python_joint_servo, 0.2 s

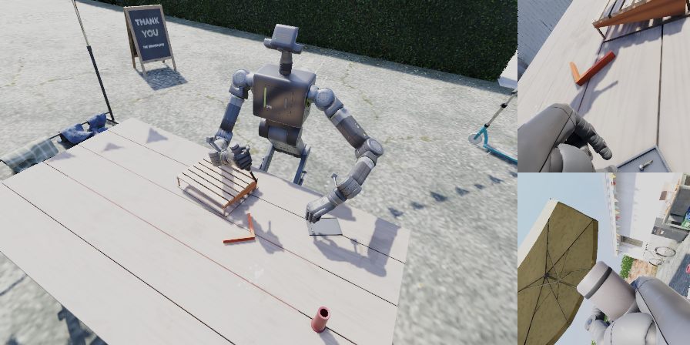R joints 35 6 -27 84 129 -44 17, 492 70 324, -41 76 50, 90 43 8, 0, tips 36 63 103, 20 36 71, 5 34 70, -9 30 67, -21 29 65. L joints 39 58 -33 83 92 -69 -51, 495 363 61, 0 0 -100, -54 84 0, 0, tips 15 -36 124, 16 -58 126, 7 -43 75, -10 -40 66, -22 -39 59. Torso joints 269. Base. Camera 1292 431 948, -70 -29 -65, -42 90 5
right.servo_j([0.619, 0.111, -0.480, 1.472, 2.257, -0.773, 0.291])
right.gripper.move(0.000)
right.move_thumb(0.036, 0.063, 0.103)
right.move_index(0.020, 0.036, 0.071)
right.move_middle(0.005, 0.034, 0.070)
right.move_ring(-0.009, 0.030, 0.067)
right.move_little(-0.021, 0.029, 0.065)
left.servo_j([0.683, 1.008, -0.574, 1.442, 1.599, -1.198, -0.896])
left.gripper.move(0.000)
left.move_thumb(0.015, -0.036, 0.124)
left.move_index(0.016, -0.058, 0.126)
left.move_middle(0.007, -0.043, 0.075)
left.move_ring(-0.010, -0.040, 0.066)
left.move_little(-0.022, -0.039, 0.059)
torso.move(0.269)
base.move(0.000, 0.000, 0.000)

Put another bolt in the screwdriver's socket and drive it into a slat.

right.servo_j([0.629, 0.076, -0.499, 1.453, 2.258, -0.754, 0.256])
right.move_thumb(0.034, 0.066, 0.101)
right.move_index(0.021, 0.045, 0.056)
right.move_middle(0.005, 0.043, 0.059)
right.move_ring(-0.010, 0.042, 0.051)
right.move_little(-0.021, 0.039, 0.047)
left.servo_j([0.684, 1.009, -0.574, 1.446, 1.598, -1.198, -0.891])
left.move_thumb(0.015, -0.036, 0.125)
left.move_middle(0.006, -0.043, 0.075)
left.move_ring(-0.010, -0.041, 0.066)
left.move_little(-0.021, -0.040, 0.059)
